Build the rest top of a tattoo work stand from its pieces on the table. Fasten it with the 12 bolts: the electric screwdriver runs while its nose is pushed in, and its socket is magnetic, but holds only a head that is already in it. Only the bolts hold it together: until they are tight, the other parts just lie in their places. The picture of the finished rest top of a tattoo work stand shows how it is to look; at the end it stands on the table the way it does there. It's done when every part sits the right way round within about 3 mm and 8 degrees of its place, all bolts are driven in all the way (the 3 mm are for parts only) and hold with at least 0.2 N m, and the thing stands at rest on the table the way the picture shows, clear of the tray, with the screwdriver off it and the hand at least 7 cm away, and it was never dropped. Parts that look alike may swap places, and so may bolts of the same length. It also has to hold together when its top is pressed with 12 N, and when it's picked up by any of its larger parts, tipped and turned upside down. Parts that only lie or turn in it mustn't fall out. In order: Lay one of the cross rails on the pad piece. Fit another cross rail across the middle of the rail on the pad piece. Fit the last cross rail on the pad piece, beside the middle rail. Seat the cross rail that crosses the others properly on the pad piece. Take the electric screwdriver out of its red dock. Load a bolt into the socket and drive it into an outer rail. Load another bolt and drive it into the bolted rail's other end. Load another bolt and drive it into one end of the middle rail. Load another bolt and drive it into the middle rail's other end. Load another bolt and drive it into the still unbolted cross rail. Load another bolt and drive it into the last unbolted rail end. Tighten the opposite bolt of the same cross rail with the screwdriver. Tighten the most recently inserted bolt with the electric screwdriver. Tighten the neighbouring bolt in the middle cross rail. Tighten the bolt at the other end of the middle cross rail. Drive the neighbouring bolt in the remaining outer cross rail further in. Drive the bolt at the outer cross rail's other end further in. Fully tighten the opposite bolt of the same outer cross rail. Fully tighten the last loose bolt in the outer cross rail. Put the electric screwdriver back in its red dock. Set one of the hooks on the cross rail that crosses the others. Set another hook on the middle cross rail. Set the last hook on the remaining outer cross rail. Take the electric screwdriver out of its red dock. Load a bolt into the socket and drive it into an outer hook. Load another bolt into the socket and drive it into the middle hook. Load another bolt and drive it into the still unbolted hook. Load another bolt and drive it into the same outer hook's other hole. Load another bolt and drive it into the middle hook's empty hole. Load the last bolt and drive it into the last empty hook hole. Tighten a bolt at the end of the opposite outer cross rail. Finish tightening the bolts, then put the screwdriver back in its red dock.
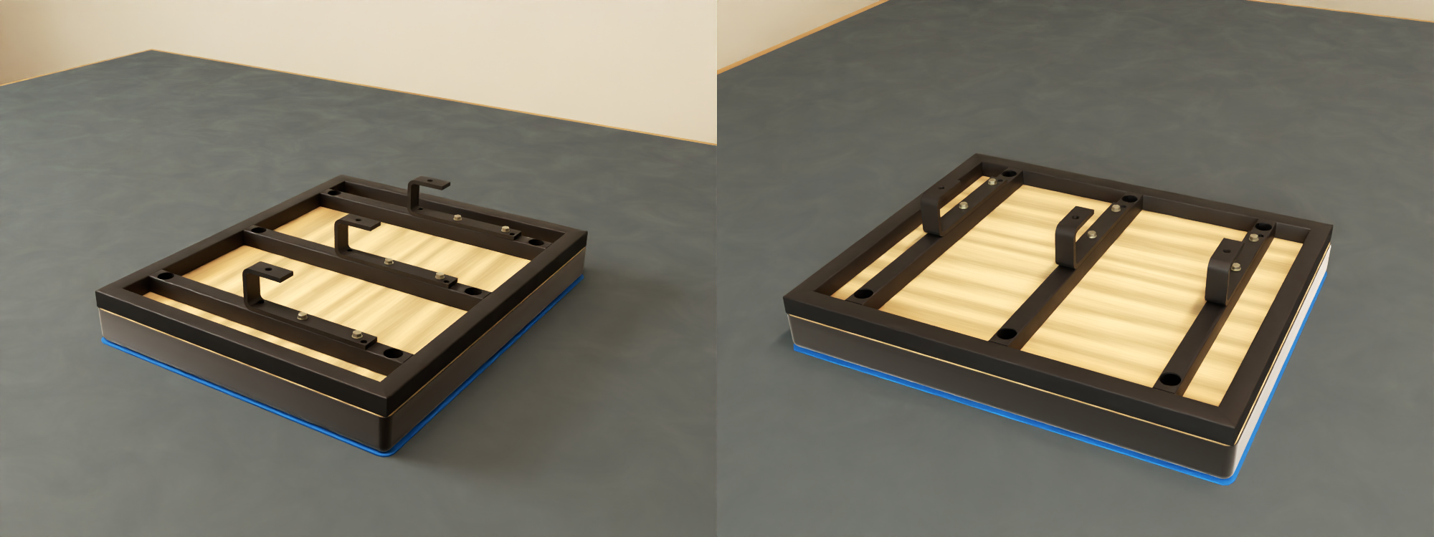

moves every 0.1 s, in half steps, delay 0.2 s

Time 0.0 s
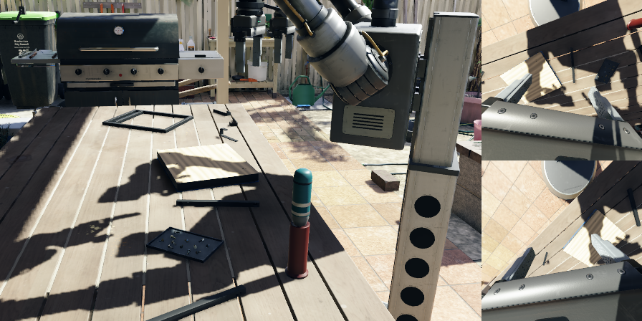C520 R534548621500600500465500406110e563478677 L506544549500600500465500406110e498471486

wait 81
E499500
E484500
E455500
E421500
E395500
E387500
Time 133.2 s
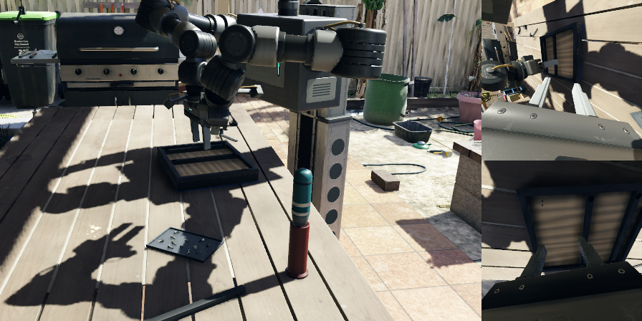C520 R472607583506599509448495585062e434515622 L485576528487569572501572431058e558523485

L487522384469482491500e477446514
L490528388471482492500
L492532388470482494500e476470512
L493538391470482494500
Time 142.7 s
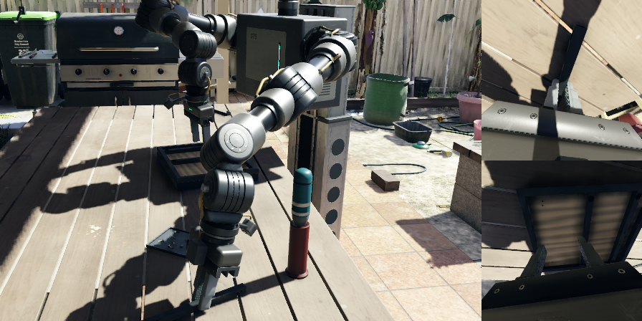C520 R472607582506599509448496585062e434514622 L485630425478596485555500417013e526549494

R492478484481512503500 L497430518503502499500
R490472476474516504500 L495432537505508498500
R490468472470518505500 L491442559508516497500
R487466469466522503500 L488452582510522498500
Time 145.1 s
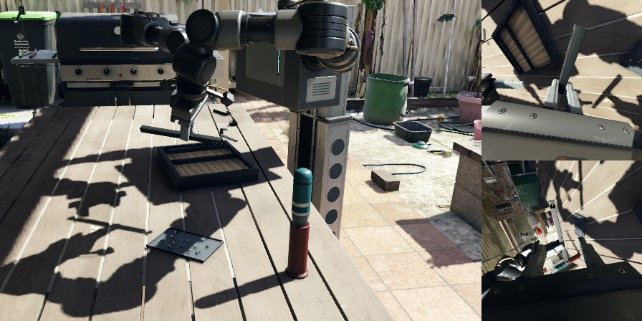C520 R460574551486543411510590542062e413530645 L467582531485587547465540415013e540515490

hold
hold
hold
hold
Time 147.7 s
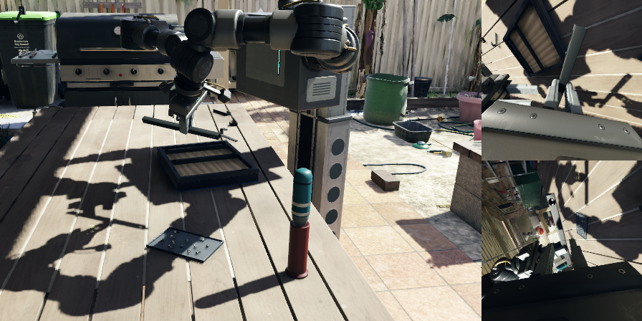C520 R460575547487543411510590542030e414533644 L466581535486585550461542418013e539516491

R494520456
R497514466e509518484
R498510478 Le499498502
hold
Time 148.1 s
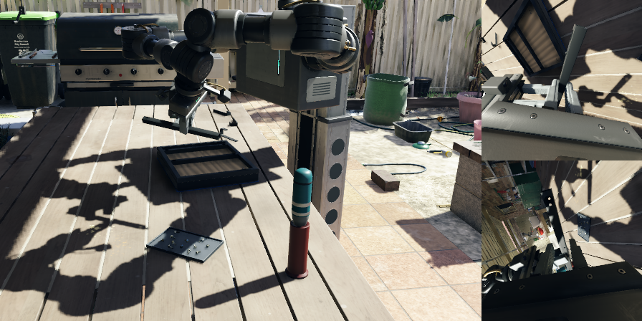C520 R459579539487542410511590541030e415539641 L466581535486585550461542418013e539516491

hold
hold
R499500502500502500470
hold
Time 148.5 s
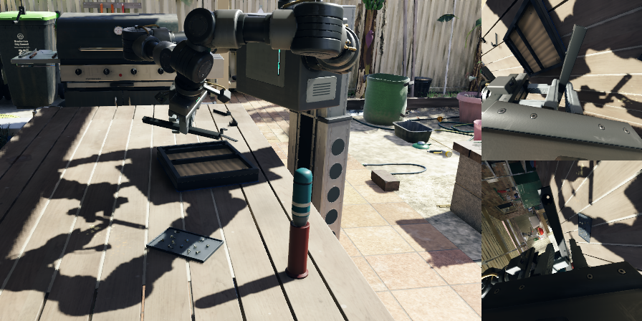C520 R459580538487542410511591541030e416539640 L466581535486585550461542418013e539515491

hold
hold
R500498500
hold
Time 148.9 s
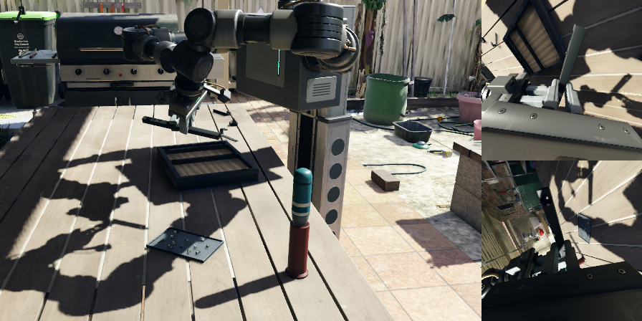C520 R459580538486542411511590541013e416539640 L466581535486585550461542418013e539515491

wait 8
L499500502500500500514
L499500502500500500512
hold
hold
L501498498
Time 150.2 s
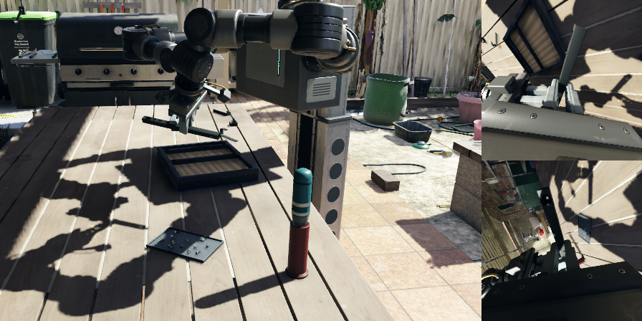C520 R459580538486542410511591541013e416539640 L466581535486585550461542418022e539515491

L503488493
L504474484
L508456475
R501500503500498500500 L510448472
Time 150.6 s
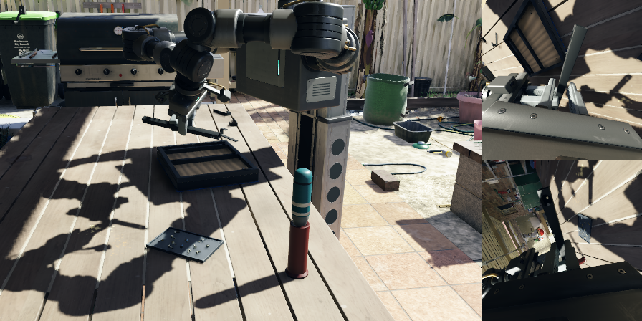C520 R458580537486542411511591541013e416539640 L467580534486585550461542418025e540514491

R505504509506496500500 L509452473
R512512518517492501500 L506466481
R521522533534486501500 L504482491
R528534548549480501500
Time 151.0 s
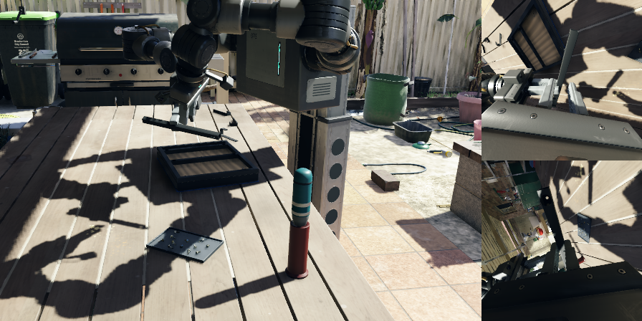C520 R459581539487545411510589544013e416537640 L468571529486585550461542418025e542509492

R534544564563474500500
R538554574572468500500
R539562579575464497500e530450469
R540568580572462493500
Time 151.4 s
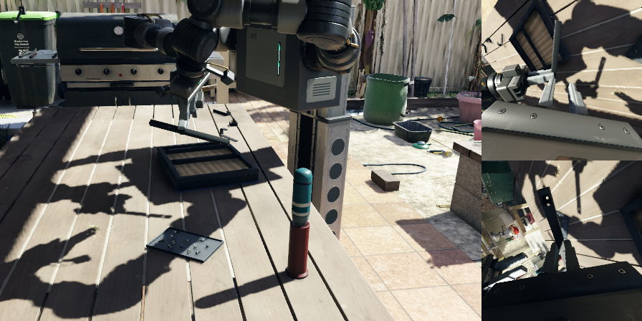C520 R465588548499572430501570572013e419525636 L469569528486585550461542418025e542509492

R542574580571462491500
R542578580567462489500
R536580574561466489500
R531574561548470488500
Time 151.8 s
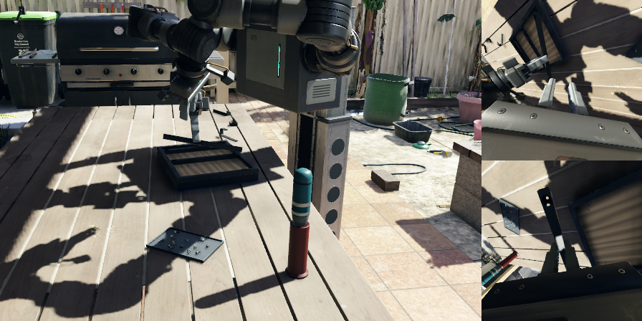C520 R472600562513594468484534593013e424523630 L468569528486585550461542418025e542509492

R522564542534480490500
R513552525519488495500
R506534511510494498500
R502520505
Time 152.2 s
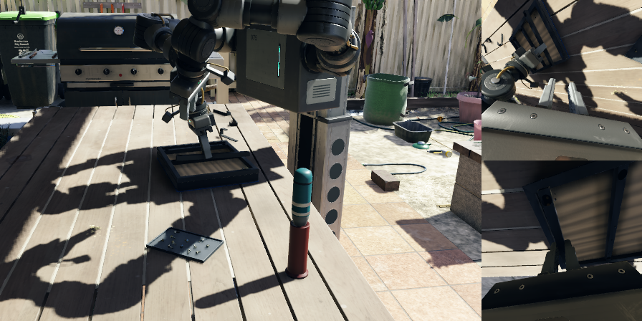C520 R478616574524597507466502594013e432531620 L468569528486585550461542418025e542509492

R500508500500500500500
hold
hold
hold
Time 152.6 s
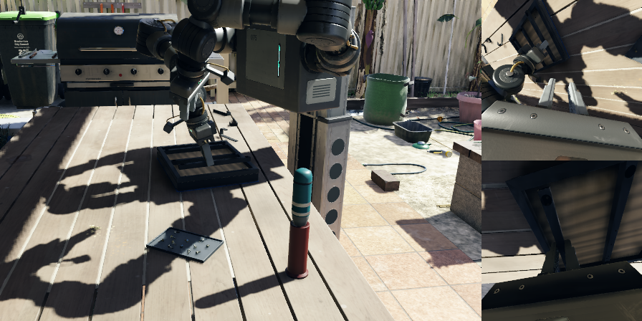C520 R478619575524597509464500593013e433533619 L468569528486585550461542418025e542509492

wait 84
R502504501503500497500
R502508501507500494500
R502512501
R499512502502500496500
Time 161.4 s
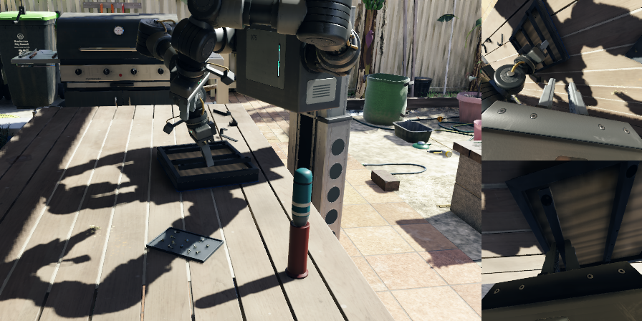C520 R479620575526596511464499593013e433533619 L469569528486585550461542418025e542509492

R496510500
R492504499
hold
L500500500
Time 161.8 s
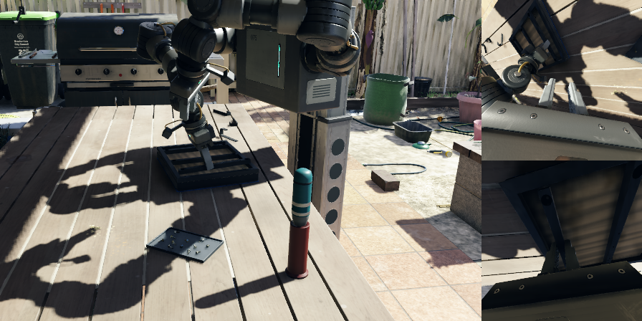C520 R478622575527595512464499593013e433535619 L468569528486585550461542418025e542509492

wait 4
R496500498
hold
hold
hold
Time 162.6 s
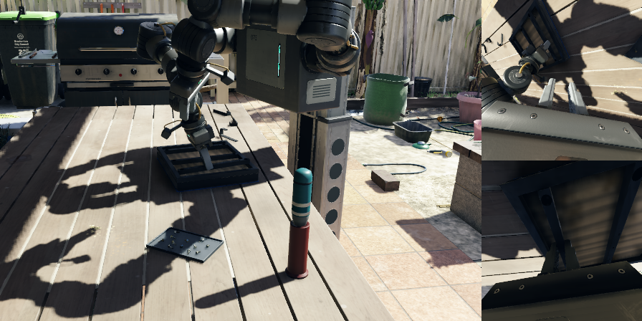C520 R478622575528595512464499593013e433535619 L469569528486585550461542418025e542509492

R496498498
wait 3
R496500498
R496502498498500504500
R496504498500500506500
R496506498499500508500
R496508498498500506500
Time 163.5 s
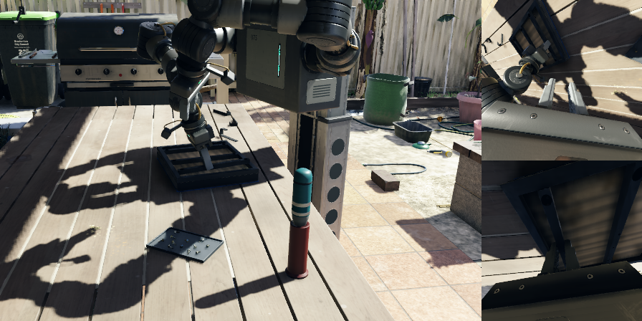C520 R478622575527596512464498593013e433535618 L469569528486585550461542418025e542509492

R497510501
R497510501499500502500
R497510501
R498510499
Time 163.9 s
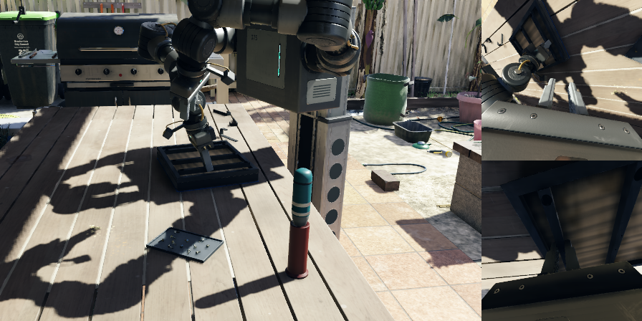C520 R478624575524596511464498593013e434535618 L469569528486585550461542418025e542509492

R498508499
R498506499
hold
hold
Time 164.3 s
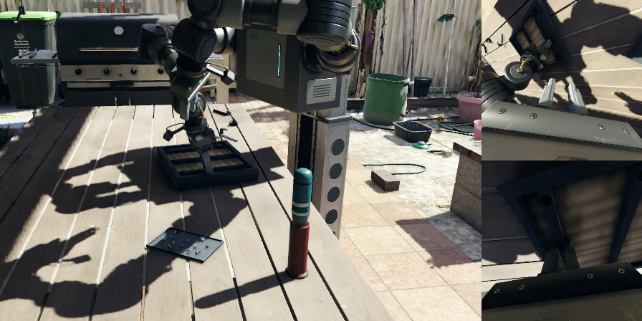C520 R478625575524597511465498594013e434536618 L469569528486585550461542418025e542509492

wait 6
R498506499500500500514
R498506499500500500513
hold
hold
hold
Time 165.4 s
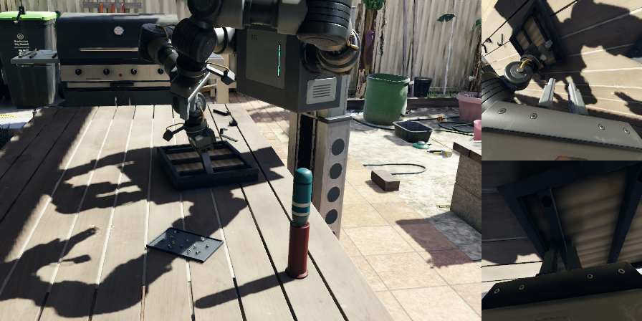C520 R478626575523597511465498593027e434537618 L468569528486585550461542418025e542509492

R501494503
R497486501500500500536
R493470497e497472503
R489454495 Le500492500
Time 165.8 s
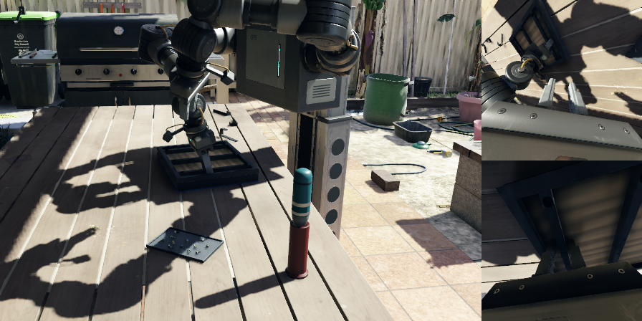C520 R478626575523597511465498593026e434537618 L469569528486585550461542418025e542509492

R489436495
R491422485
R495432491
R499450497e501450507
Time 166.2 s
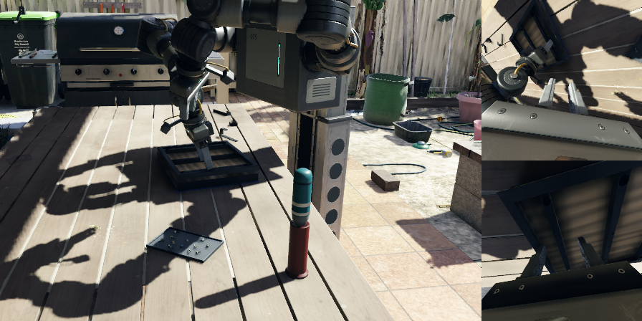C520 R476615575523597511464498593062e434527619 L468569529486585550461542418025e542508492

R499470502
hold
hold
hold
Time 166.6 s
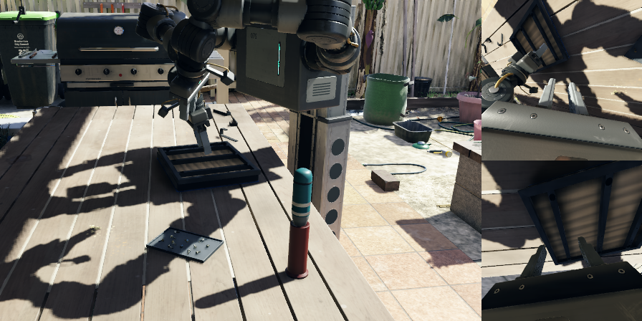C520 R475607574523597511465498593062e434520620 L468569528486585550461542418025e542508492

R500500500
hold
hold
hold
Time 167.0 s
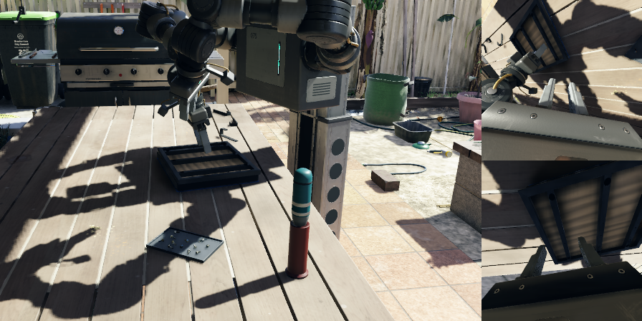C520 R475607574523597511465498593062e434520620 L468569528486585550461542418025e542508492

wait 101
R500500500500500500466
R505504493
R512510488498500499500
R523520477
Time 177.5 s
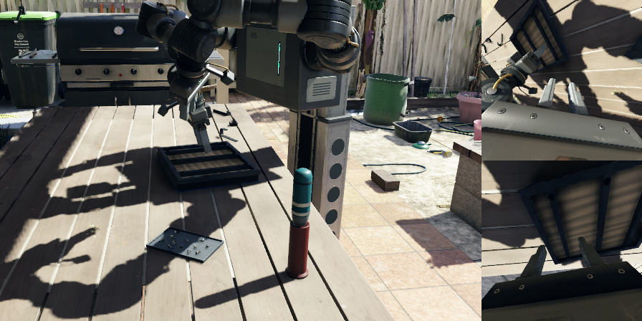C520 R475606574523597511465498594062e434520619 L468569528486585550461542418025e542508492

R531526467498500499500
R535532463
R534534464498500499500
R530538476
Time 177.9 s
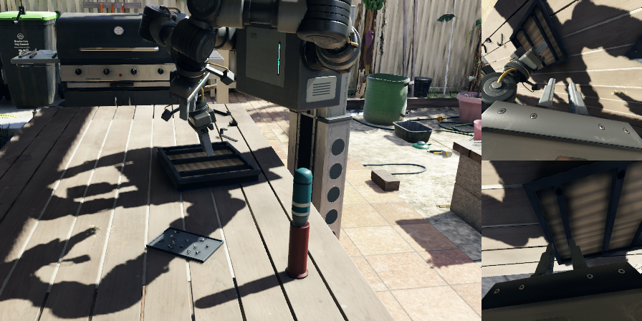C520 R480611569524597510464499593028e440524614 L468569528486585550461542418025e542508492

R521538487497500501500
R514538497
R511534500
R509530504
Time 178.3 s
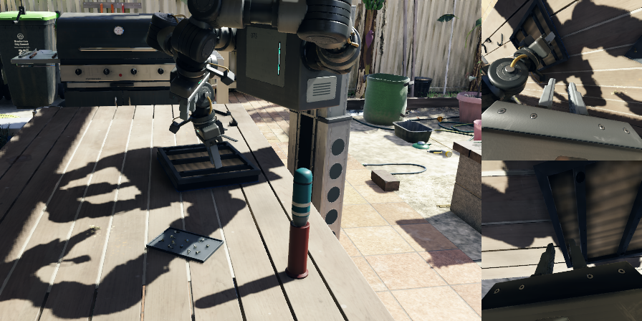C520 R485618564524597510464499593028e444530610 L468569528486585550461542418025e542508492

R507528503
R505520504
R504514502
R500506500e500498500
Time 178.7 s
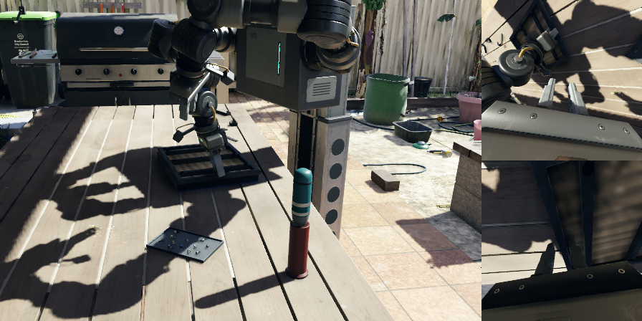C520 R487624565524597509464500593028e445534610 L468569528486585550461542418025e542508492

R500502500
hold
R500496500500500500472
hold
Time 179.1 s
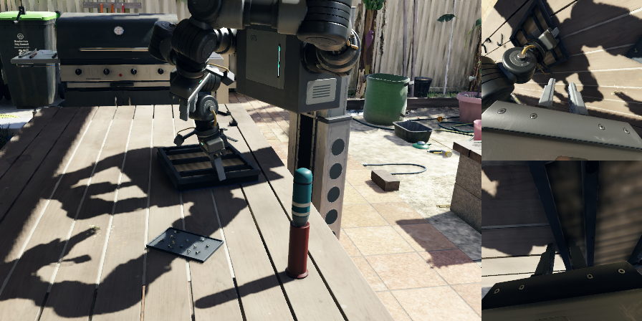C520 R487625565524597509464500593028e445534610 L469569528486585550461542418025e542509492

hold
hold
hold
hold
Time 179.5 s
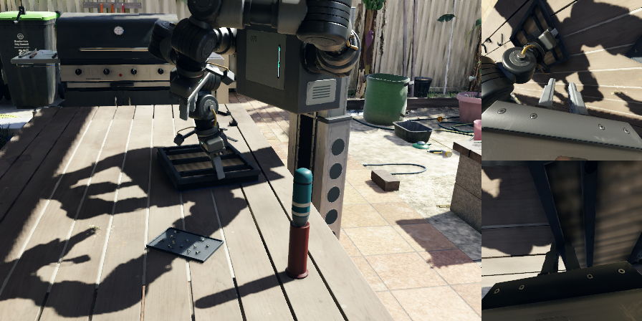C520 R487625565524597509464500593014e445534610 L468569528486585550461542418025e542509492

hold
hold
hold
hold
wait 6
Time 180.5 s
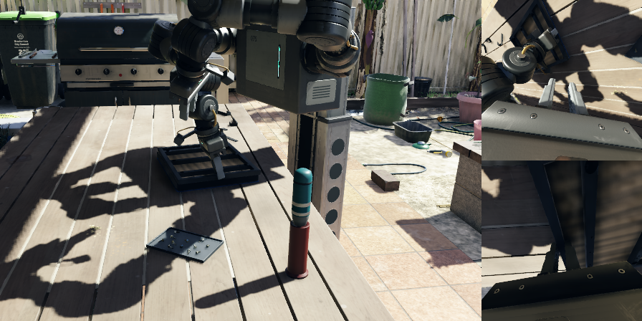C520 R487625565524597509464500593014e445534610 L468569528486585550461542418025e542509492

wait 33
R500500504
R500500506
R497500507
R496500509
R495500511
R495502513
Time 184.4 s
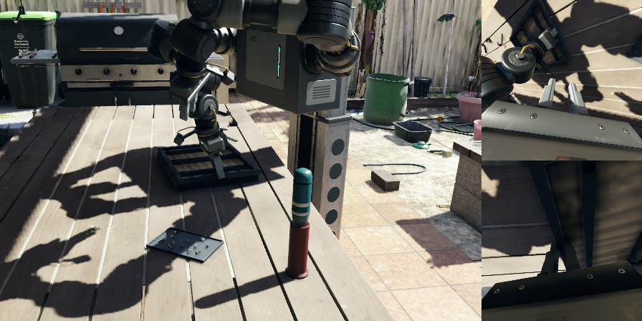C520 R487625566524597509464500593014e444534610 L469569528486585550461542418025e542509492

R494502515
hold
hold
hold
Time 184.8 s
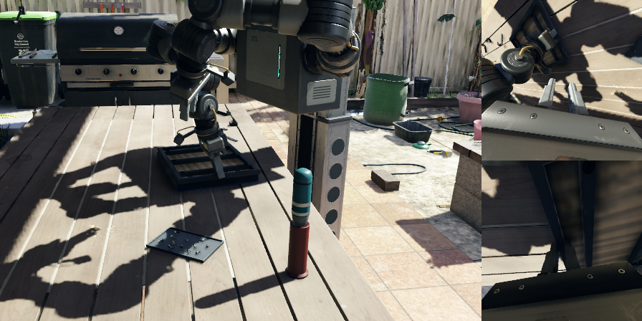C520 R487625566524597508464501593014e443534611 L469569528486585550461542418025e543509492

hold
hold
hold
hold
hold
hold
hold
hold
R493502517
hold
hold
hold
hold
hold
hold
R492502518
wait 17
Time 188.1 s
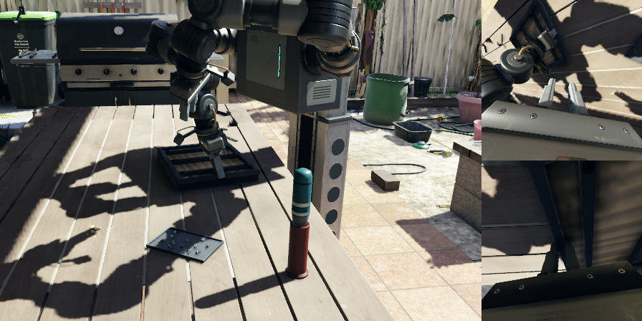C520 R487625566524597508464502593014e442534611 L469569527486585550461542418025e542509492

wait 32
R494502515
R496502509
R496502505
R497500501
hold
R497500501
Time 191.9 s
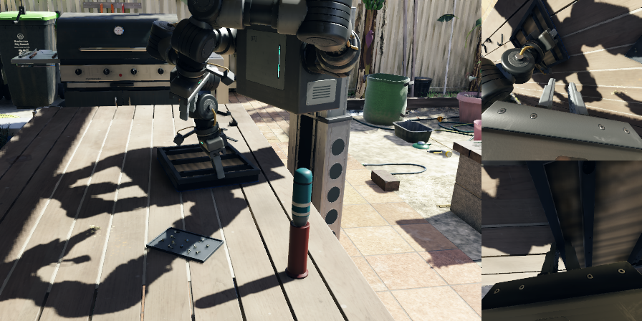C520 R487625566524597508464501593014e443534611 L468569528486585550461542418025e542509492

hold
hold
R500500500 L500500500
R499500502
hold
hold
R500500500500500500500
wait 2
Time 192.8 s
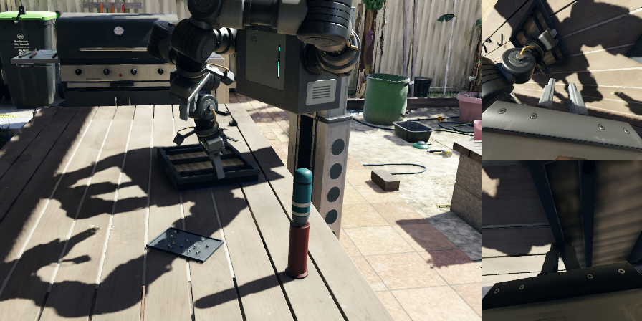C520 R487625566524597509464500593014e444534610 L469569528486585550461542418025e542509492

hold
hold
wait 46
R500500500500500500515
hold
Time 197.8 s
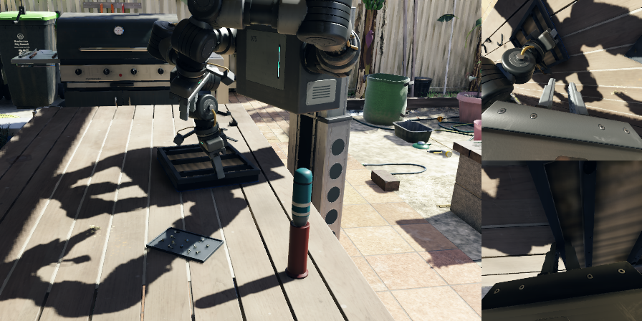C520 R487625566524597509464500593014e444534610 L469569528486585550461542418025e542509492

hold
hold
hold
R498492499
R494482500
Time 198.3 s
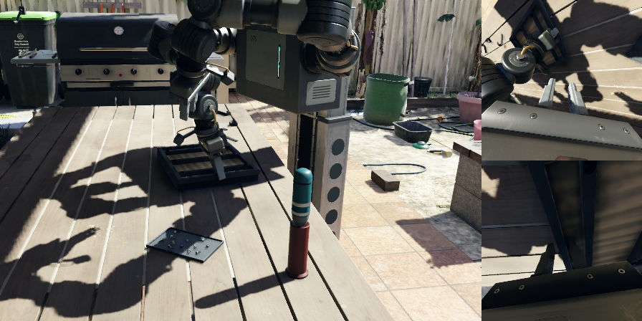C520 R487625565524597509464500593029e444534610 L469569528486585550461542418025e542509492

R488466502
R483456510
R475454529498500504500
R467462553498500506540
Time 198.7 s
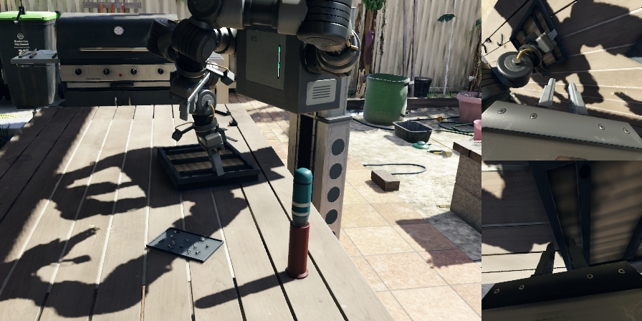C520 R486621566524597509464500593029e443531611 L469569528486585550461542418025e542509492

R461476579496500509540
R455488598495500511540
R454496611497500512540e433480572
R453496613497500512533
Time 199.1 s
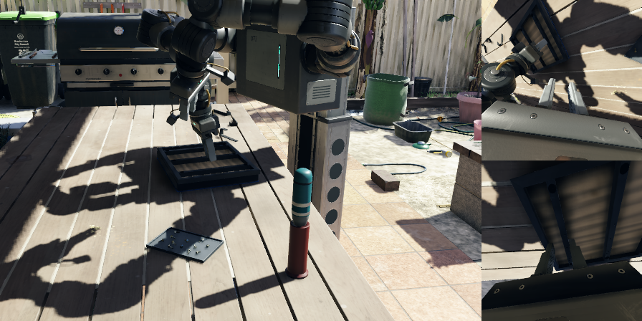C520 R478614580518598506464501593043e431525622 L469569528486585550461542418025e542509492

R453496613497500512500
R451496612497500512500
R451498614497500512500
R453496613497500512500e458480580
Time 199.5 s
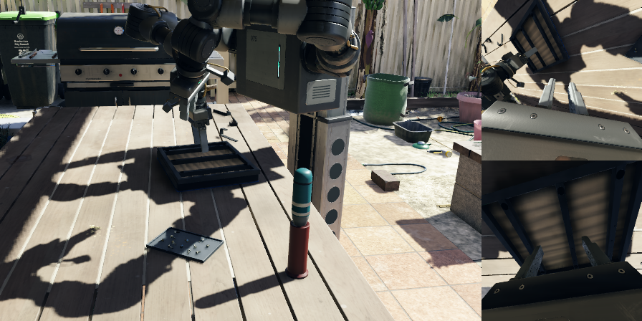C520 R470614599511599504464501593076e422522633 L469569528486585550461542418025e542509492

R457496603495500511500
R464498591498500510500
R475500565499500508500
R483500541
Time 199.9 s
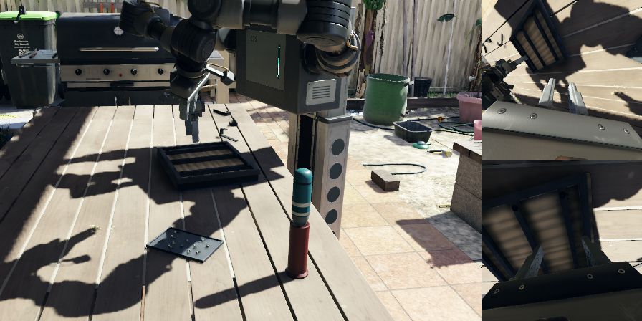C520 R460613622503600500464501593076e412519652 L468569528486585550461542418025e542509492

R490498518 L500500500
hold
hold
R502500501
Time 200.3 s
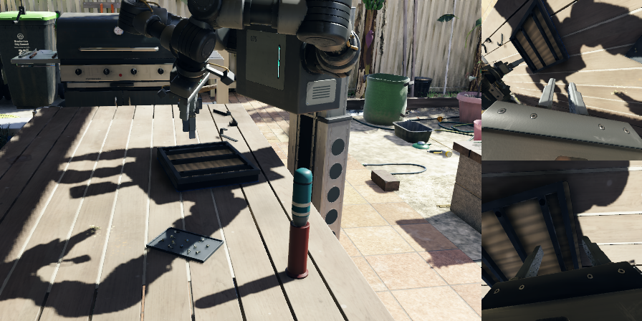C520 R457613628501600500464500593076e410518657 L468569528486585550461542418025e542509492

hold
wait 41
R500502500500498500492
R500510500
R500522500
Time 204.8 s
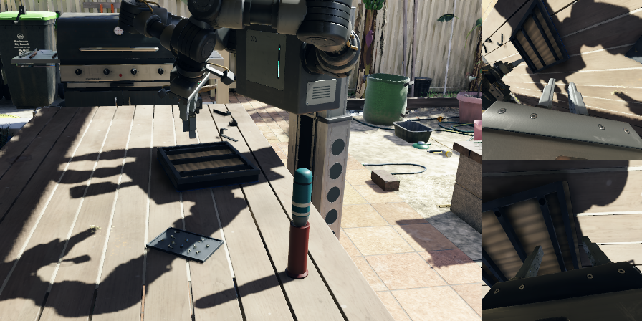C520 R457613628501600500464500593070e410518656 L468569528486585550461542418025e542509492

R498536499499500502500
R501546498
R501548498e499542487
R501544498
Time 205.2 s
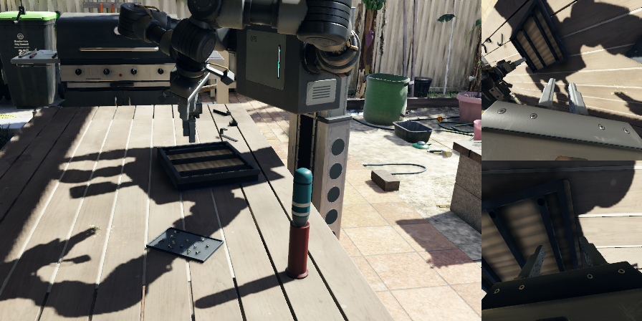C520 R457619628500600500464500593068e410525655 L468569528486585550461542418025e542509492

R500532500
R500520500
R500510500
hold
